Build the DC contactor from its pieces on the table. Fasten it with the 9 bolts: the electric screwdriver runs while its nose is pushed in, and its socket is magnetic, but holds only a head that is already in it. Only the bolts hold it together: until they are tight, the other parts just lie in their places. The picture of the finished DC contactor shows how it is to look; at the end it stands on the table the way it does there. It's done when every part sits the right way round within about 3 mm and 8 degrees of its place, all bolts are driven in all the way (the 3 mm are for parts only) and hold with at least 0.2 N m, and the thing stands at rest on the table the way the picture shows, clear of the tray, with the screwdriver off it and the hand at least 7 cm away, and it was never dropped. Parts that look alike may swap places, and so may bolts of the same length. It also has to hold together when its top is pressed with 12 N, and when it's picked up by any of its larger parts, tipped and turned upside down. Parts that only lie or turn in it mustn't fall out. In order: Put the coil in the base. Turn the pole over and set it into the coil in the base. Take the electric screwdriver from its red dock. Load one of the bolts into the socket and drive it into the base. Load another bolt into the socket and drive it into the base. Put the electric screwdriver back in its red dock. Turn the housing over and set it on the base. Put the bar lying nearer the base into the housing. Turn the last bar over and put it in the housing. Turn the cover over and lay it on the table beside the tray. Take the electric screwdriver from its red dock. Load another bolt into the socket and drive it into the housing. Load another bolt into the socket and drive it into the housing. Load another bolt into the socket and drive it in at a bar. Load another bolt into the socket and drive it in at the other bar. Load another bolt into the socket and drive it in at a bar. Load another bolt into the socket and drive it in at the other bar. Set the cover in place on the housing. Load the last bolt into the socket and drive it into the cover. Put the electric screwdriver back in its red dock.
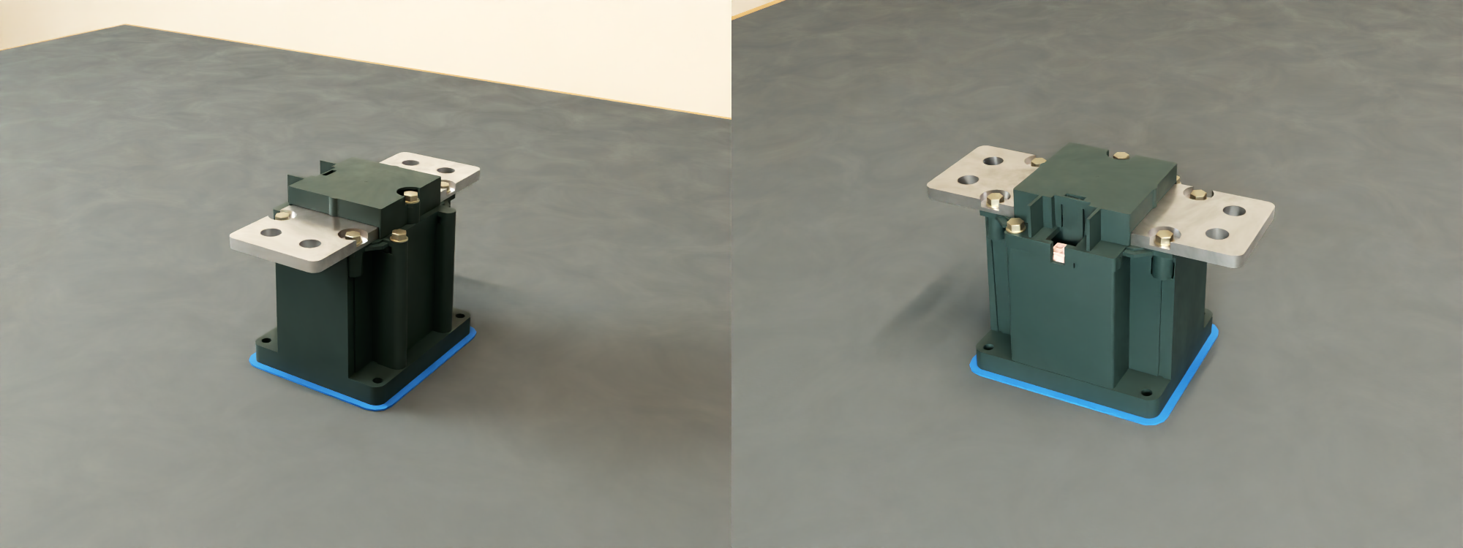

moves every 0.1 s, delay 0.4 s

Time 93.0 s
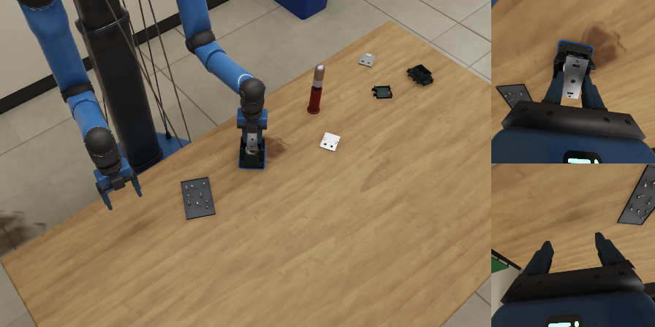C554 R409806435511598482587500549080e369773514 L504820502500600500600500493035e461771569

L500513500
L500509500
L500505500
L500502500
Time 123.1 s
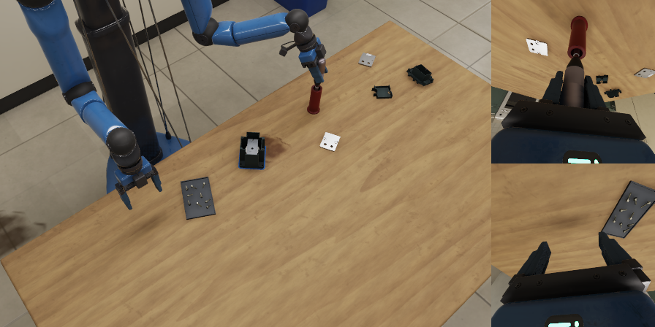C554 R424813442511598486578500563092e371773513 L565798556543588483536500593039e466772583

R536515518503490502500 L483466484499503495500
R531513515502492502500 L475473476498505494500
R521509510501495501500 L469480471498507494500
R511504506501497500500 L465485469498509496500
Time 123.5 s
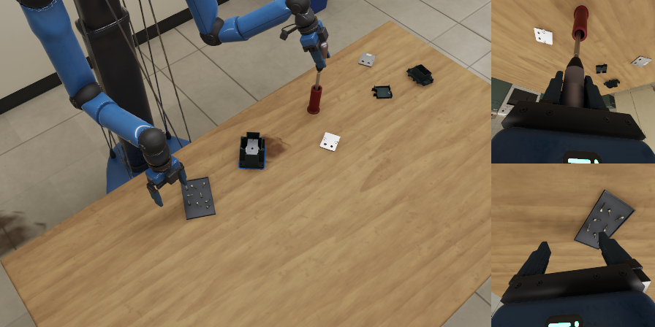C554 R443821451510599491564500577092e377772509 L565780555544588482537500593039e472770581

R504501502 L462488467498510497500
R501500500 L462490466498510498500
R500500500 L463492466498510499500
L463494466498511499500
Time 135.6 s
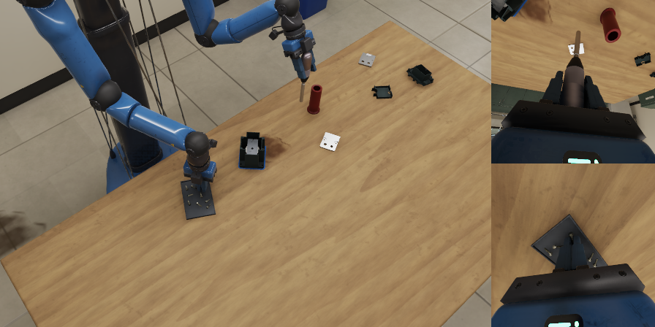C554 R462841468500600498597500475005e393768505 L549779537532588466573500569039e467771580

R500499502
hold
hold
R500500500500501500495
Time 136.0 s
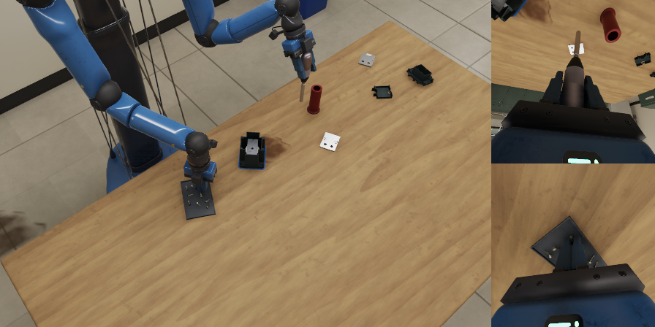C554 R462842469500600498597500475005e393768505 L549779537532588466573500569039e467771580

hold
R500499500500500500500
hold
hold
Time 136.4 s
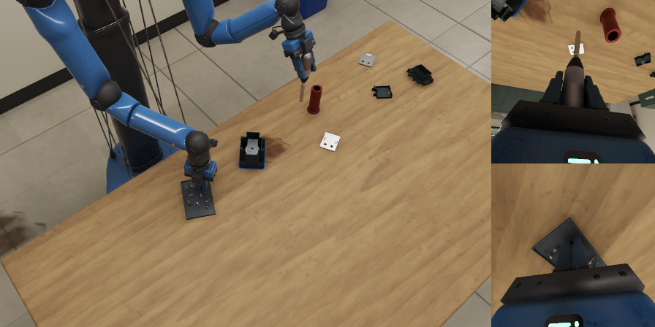C554 R462842469500600498597500475005e393768505 L549779537532588466573500569039e467771580

hold
hold
hold
hold
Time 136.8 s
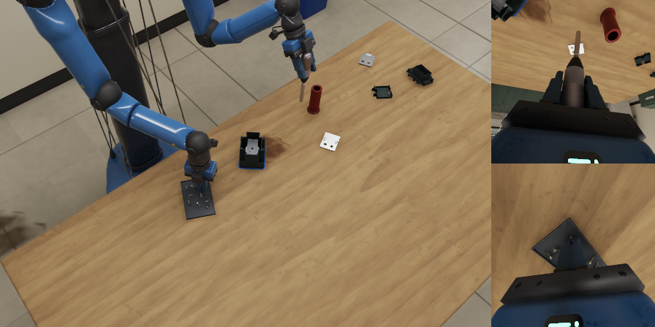C554 R463842469500600498597500474003e393768505 L549779537532588466573500569039e467771580

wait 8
L499498499
R499498500 L495498496
R499495500 L488498491
R499488500 L478498484500501500500
R499481501501500499500 L469497477500503500500
R500478503506501497500 L463496473500505499500
R502480505511502494500 L461496470500506499500
R504486506517503489500 L461495469500506500500
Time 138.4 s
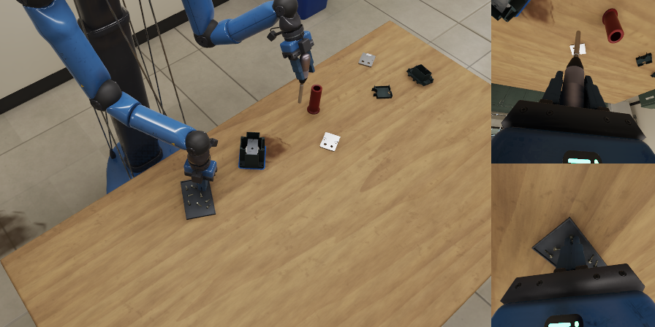C554 R463841469500600498597500474003e393768505 L547779535532588466572500569039e466771580

R505491507523505485500 L461494469499506501500
R505493507527506483500 L461496468499506501500
R504494507528507483500 L461497468500507500500
R505493507527508483500 L462497469500507500500
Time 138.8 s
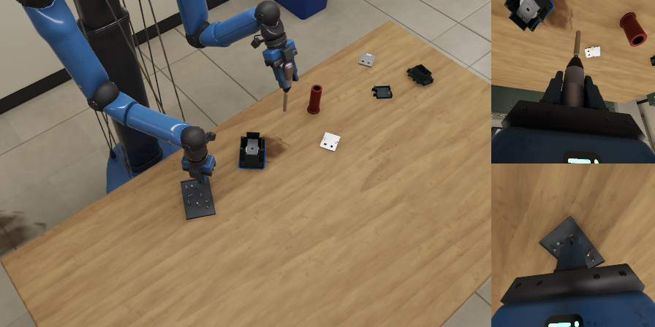C554 R463832470505600506596497473003e391769505 L531778524531588464577499564039e459772581

R505492507527509484500 L462496469499507501500
R505492506528510484500 L461495469499506501500
R505491505527511484500 L460496469500506501500
R505490504527512485500 L461496468500506500500
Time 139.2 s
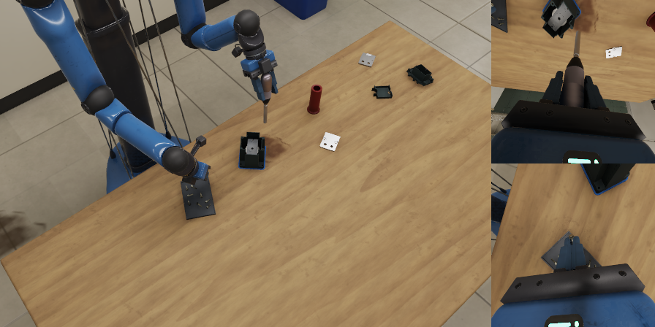C554 R465829473530586541591487461003e387769501 L514777509527588462582499557039e456773580

R505490503526513487500 L462496469499505500500
R506491503523513489500 L462496470499505501500
R507492504518511491500 L464496472500504501500
R510493507511507494500 L471499478500503501500
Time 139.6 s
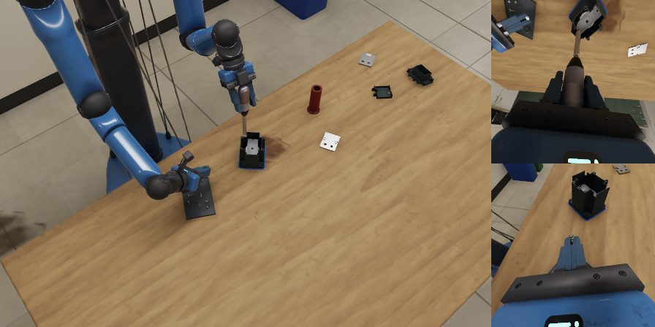C554 R467826476556552564580486442003e386768495 L497775496523588459587500549039e455772576

R511494509506504497500 L480503485500502500500
R508496508 L490506492500502500500
R505498505 L497507497
R503499502 L500506500
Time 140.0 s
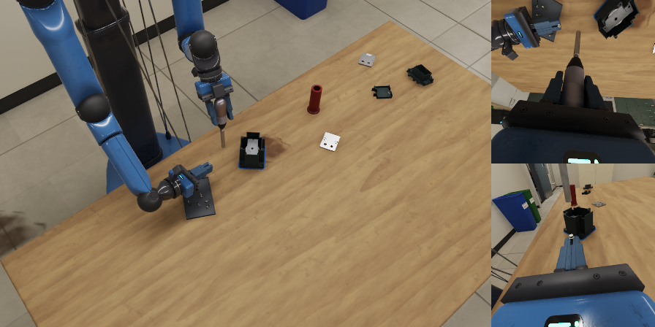C554 R470822477575517564566497425003e387767492 L480774482520588457591500542039e454771569

R501499501 L500503500
hold
hold
hold
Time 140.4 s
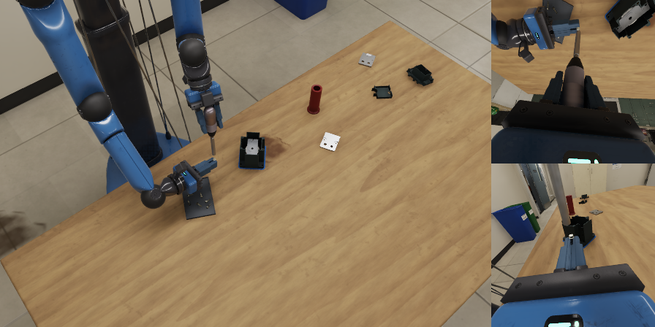C554 R473820480577512562563499422003e387767494 L474777478519588457592500540039e453771567

hold
hold
hold
hold
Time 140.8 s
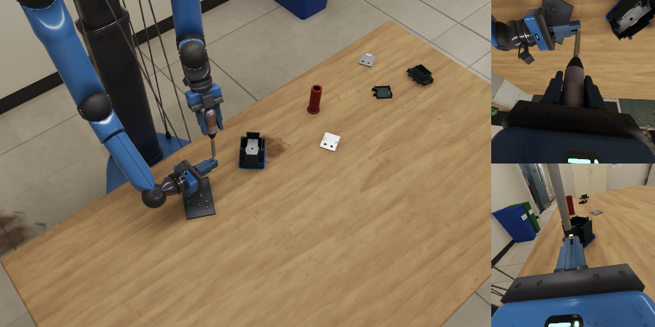C554 R474820480577512562563499422003e387767494 L474778477519588457592500540039e453771568

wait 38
L500500501
L500502500
L500504500
L500504501
L500504501
L500503501
L500502500
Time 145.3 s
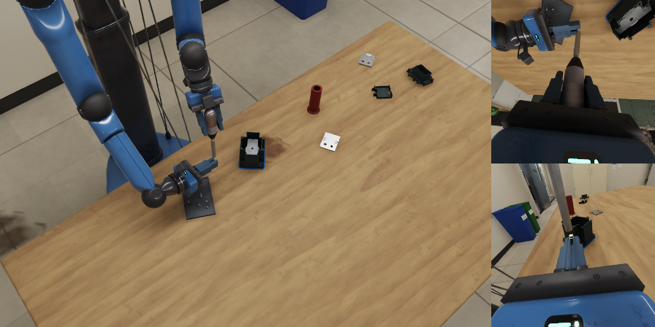C554 R474820480577512562563499422003e387767494 L474779477519588457592500540039e453771568

hold
L500500500
L500500501
L499501501
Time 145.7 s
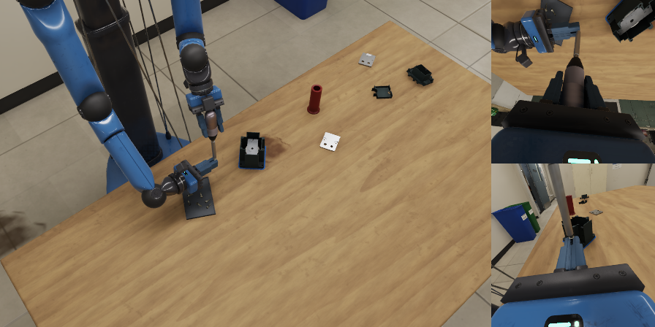C554 R474820480577512562563499422003e387767494 L475781477519588457592500540039e453771569

hold
L499501500
hold
hold
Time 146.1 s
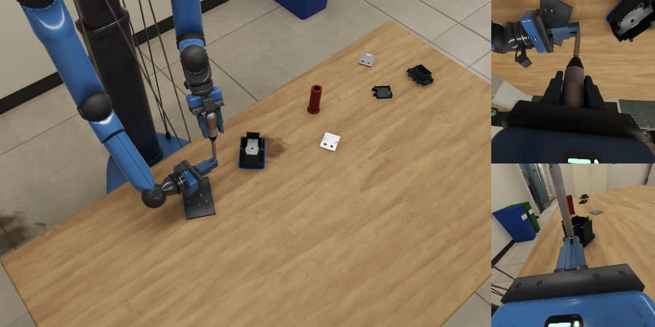C554 R474820480577512562563499422003e387767494 L475782477519588457592500540039e453771570

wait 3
R500498500
hold
L499502501
L499503501
R500498500501500499500 L499504500
L499504500
L499504500
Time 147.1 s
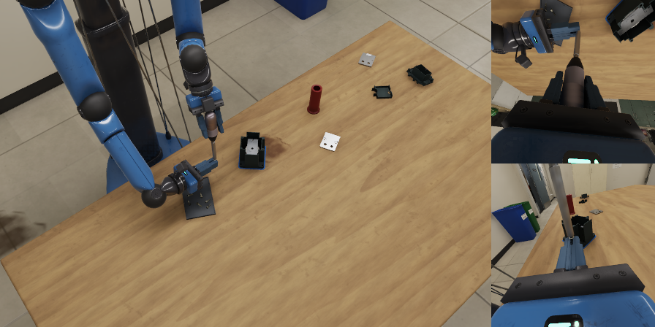C554 R474821480577512562563499422003e387767494 L474782477519588457592500540039e453771570

L499504500
hold
hold
L500501501
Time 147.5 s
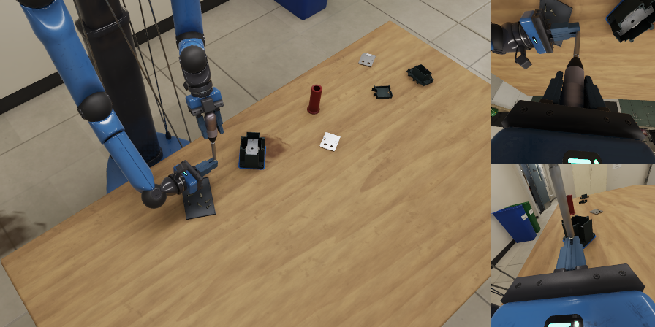C554 R474821480577512563563500422003e387767493 L474783477519588457592499540039e453772570

L500500501
L500499501500500501500
L499498501
hold
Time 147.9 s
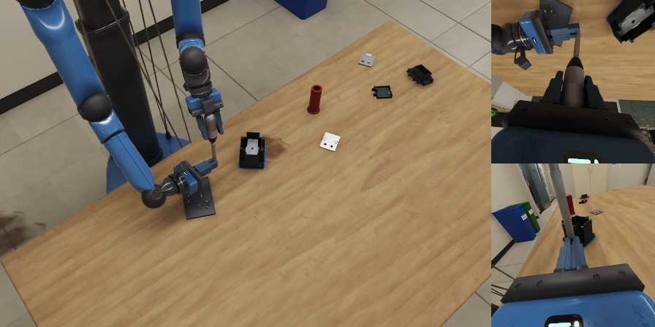C554 R474821480577512562563499422003e387767493 L474783477519588457592499540039e452772571

hold
hold
hold
hold
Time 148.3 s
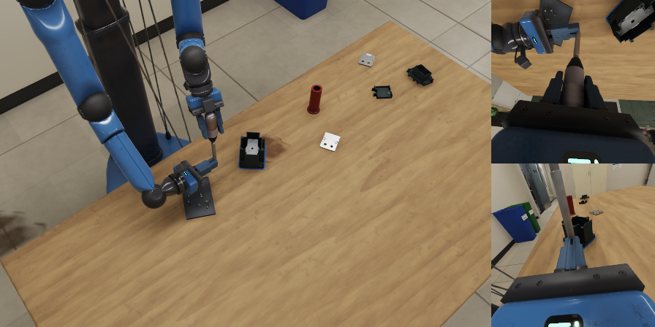C554 R474820480577511563563499422002e387767493 L474782477519588457592500540039e453772570

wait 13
L500500500
hold
hold
hold
hold
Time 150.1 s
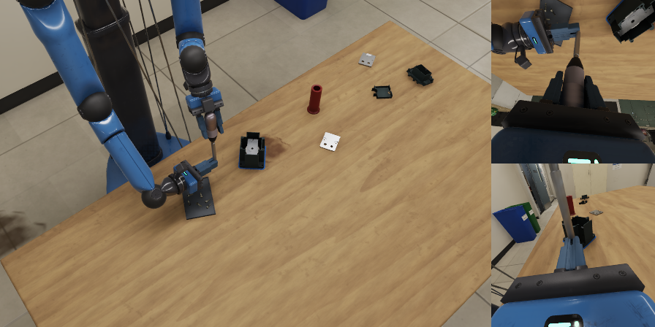C554 R474820480577511563563499422002e387767493 L474782477519588457592500540039e453772571

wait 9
R500499501500500500514
R500499501500500500509
R500499500
hold
hold
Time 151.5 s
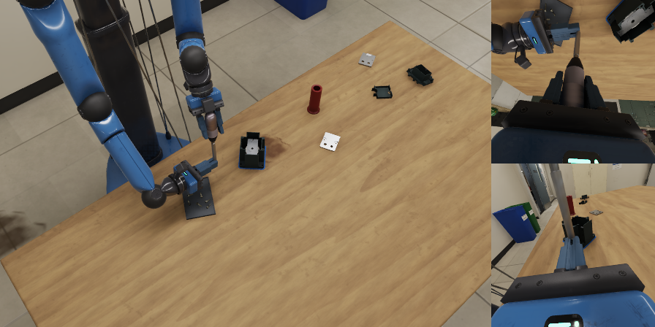C554 R474820480577512563563500422002e387767493 L474782477519588457592500540039e453772570

hold
R499499500 L499499500
R497499499 L499497500
R495499496499500500500 L500493502
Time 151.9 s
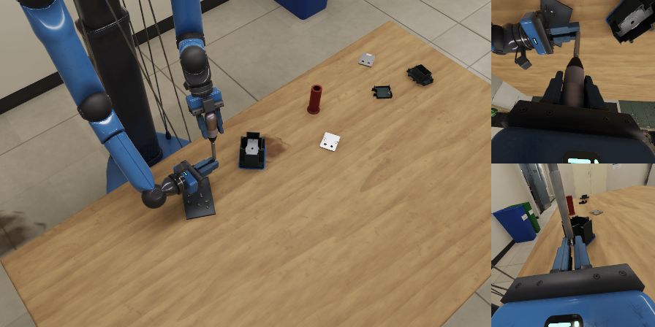C554 R474820480577512563563499422011e387767493 L474783477519588457592500540039e453771570

R491499493497499500500 L503489504
R489500492494497499500 L507488508
R490502493488495498500 L515492516
R492503495481492498500 L524498523500501500500
R494504498476489498500 L531503530500502500500
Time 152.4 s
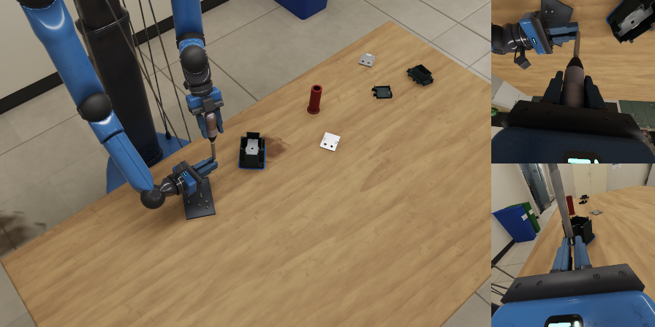C554 R473820479577512562563499422011e387767493 L474781478519588457592500540039e453771570

R495506499473487497500 L535505535
R496507499471486497500 L535505536
R496506498471485498503 L534505534501499499500
R495506497473484498500 L531506531
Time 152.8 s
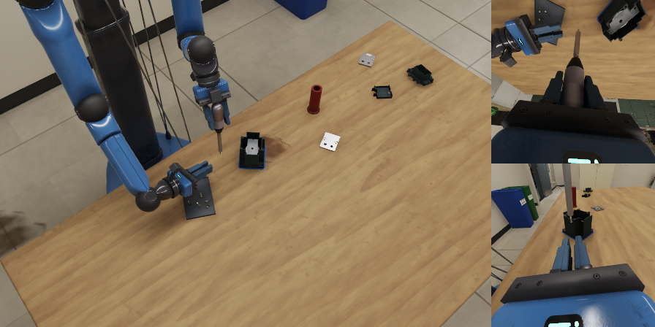C554 R468821476573522565569484429011e385767493 L481779484518588457592500539039e454772573

R495506497474483499500 L527508527500498500500
R495506496474483499500 L518512519
R495506496474482499495 L510516511
R495505496475481501500 L504518506
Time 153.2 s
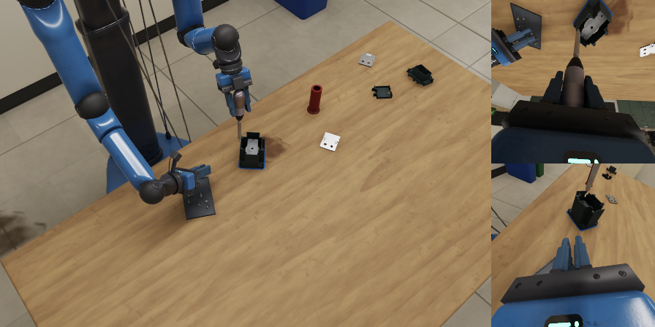C554 R467823475560548564580456459011e385768496 L497781499518588457592501538039e452773582

R495505495475480502500 L501516502
R495505495476480502500 L500511500
R495505495477479503500 L500505500
R495504494478478505500 L499501500
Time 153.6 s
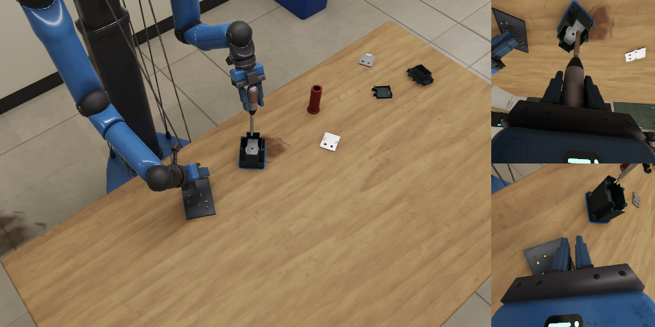C554 R464826473545572553584446502014e385769499 L505787508518588457592501540039e449773587

R495503494479477506500
R495503494480477507503
R495505494481478508503
R496508495484481508503
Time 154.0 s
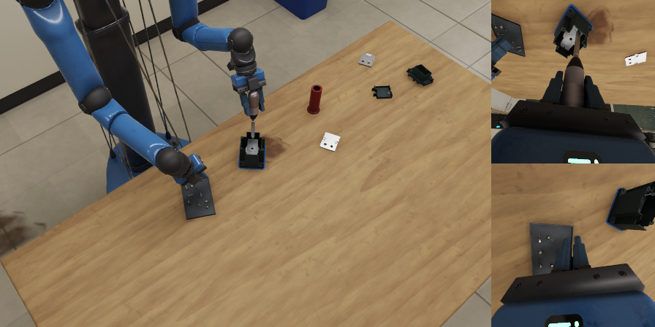C554 R462829471528590534578458547008e386770502 L506793508518588457592501540039e448773589

R497511497488486506496
R497515498493492504500
R498516499497496502500
R499512499499499500505
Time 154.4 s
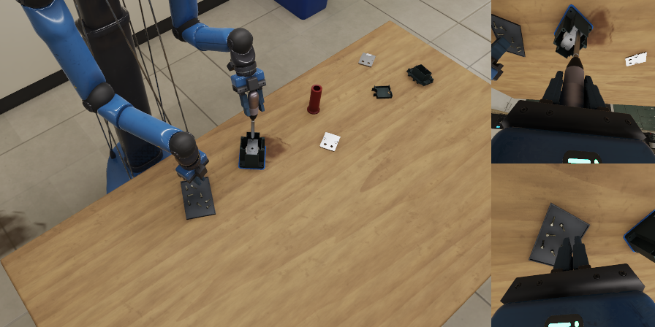C554 R460830468509599511557486581012e388769505 L506793508518588457592501540039e448773589

R500507500
R500503500500500500500
hold
hold
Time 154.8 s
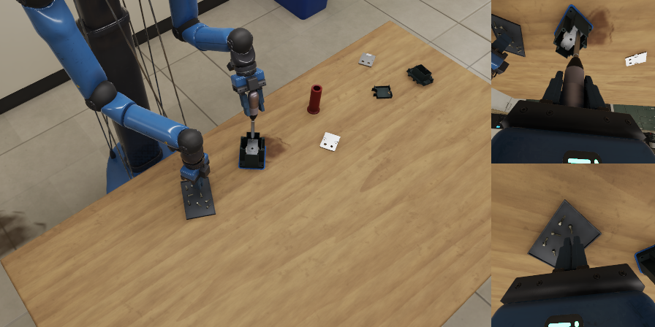C554 R459837467502600499545500589005e389769506 L506793508518588457592501540039e448773589

hold
hold
hold
hold
hold
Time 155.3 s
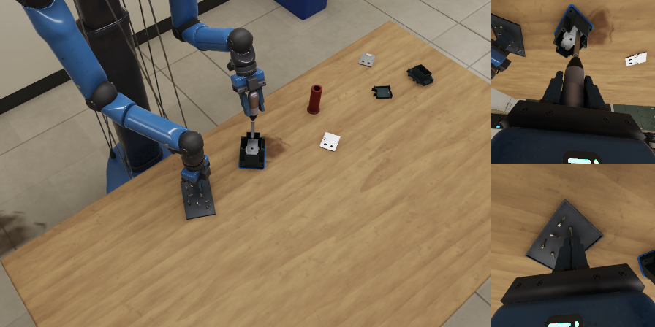C554 R459839467502600499545500589006e389769506 L506793508518588457592501540039e448773589

hold
hold
hold
hold
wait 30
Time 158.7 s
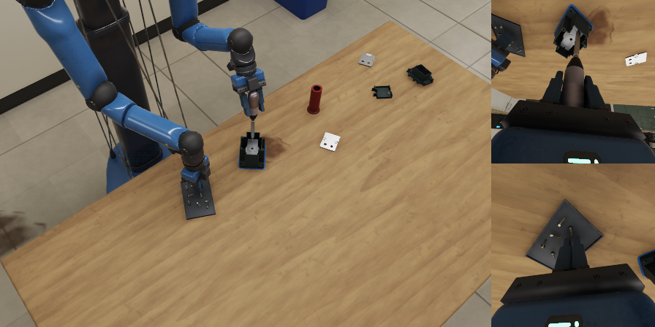C554 R459839467502600499545500589006e389769506 L506793508518588457592501540039e448773589

hold
hold
hold
hold
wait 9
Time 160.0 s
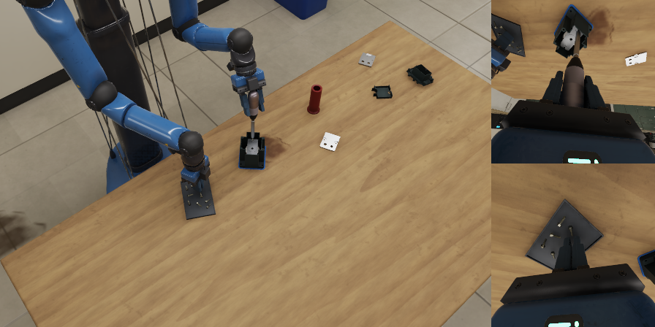C554 R459839467502600499545500589006e389769506 L506793508518588457592501540039e448773589

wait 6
R499500501
R499501501 L500499501
R498501501 L500499502
R497502502
R496503502500501500500 L500500501
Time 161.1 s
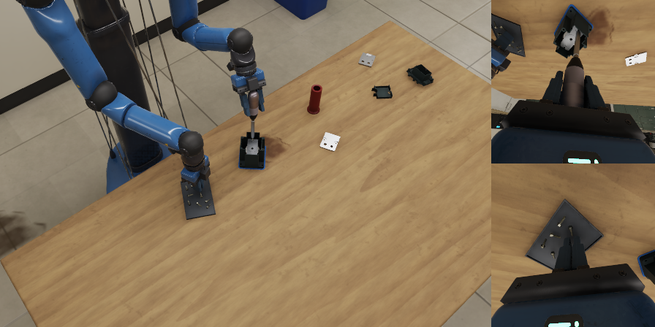C554 R459839467502600499545500589006e389769506 L506793508518588457592501540039e448773589

R497503502
R498503501 L499500501
R498504501 L499500501
R499504500 L500501500
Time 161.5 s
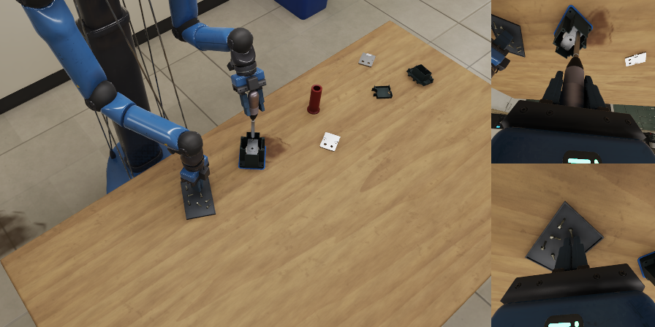C554 R459839467502600499545500589006e389769506 L506793509518588457592501540039e448773590

R499503500 L500501500
L499501501
R498501501 L499501501
R498500501
